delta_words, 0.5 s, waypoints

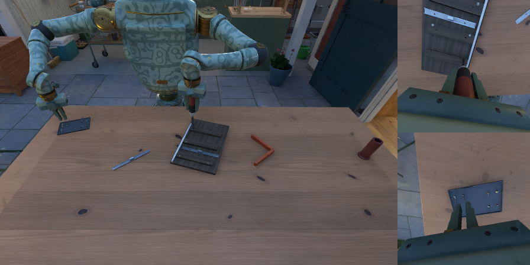R -682 631 760, 0 100 0, 93 0 37, 11. L -24 529 714, -1 100 0, -96 -1 27, 32. Base. Camera 690, 1 69 72, 100 -1 0

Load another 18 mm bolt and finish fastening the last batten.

R right 0 L down 6 tipaway 0 close 10
